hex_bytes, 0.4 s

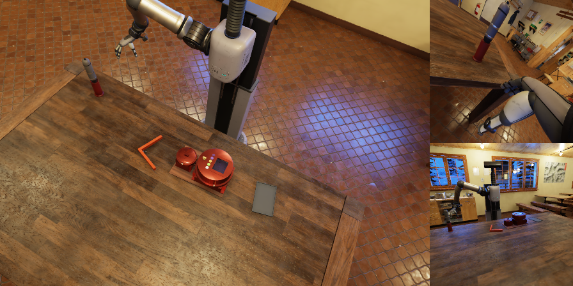R -377 1081 1189, 0 97 -25, -94 -8 -32, 81, tips 13 -8 104, 18 87 105, 3 87 105, -10 87 102. Base. Camera 1168, 9 85 52, 100 -10 0

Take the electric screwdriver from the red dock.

97B9E87EE73CAFC91D4578008F88257FF76E81C8017CD80E7F47CE800800800800
